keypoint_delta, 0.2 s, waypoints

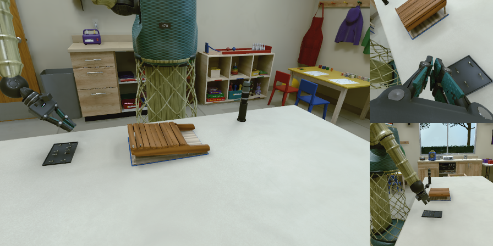R -458 423 801, 69 72 4, -42 45 -79, 6. Base. Camera 517, 1 45 89, 100 -2 0

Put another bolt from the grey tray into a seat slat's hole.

R520494514495507480493505498 B500500500
